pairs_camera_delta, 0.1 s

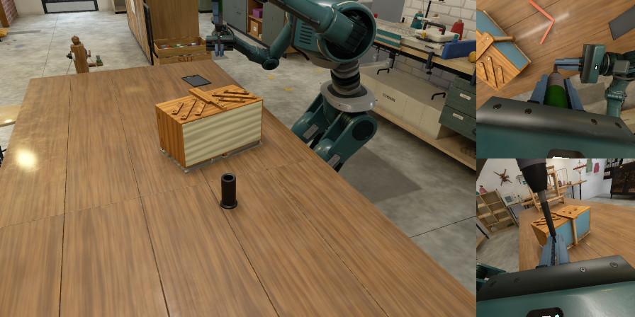R -74 -412 1360, 2 64 -77, -100 0 -2, 5. L -74 -513 1285, -1 85 53, 24 -52 82, 31. Base. Camera 1373, 0 -85 -53

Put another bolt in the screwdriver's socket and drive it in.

R: position x=+0 y=+0 z=+0 rotation rx=-0.2 ry=+0.0 rz=+0.0 grip=+2 | L: position x=+0 y=+0 z=+0 rotation rx=-0.1 ry=+0.0 rz=-0.1 grip=-30
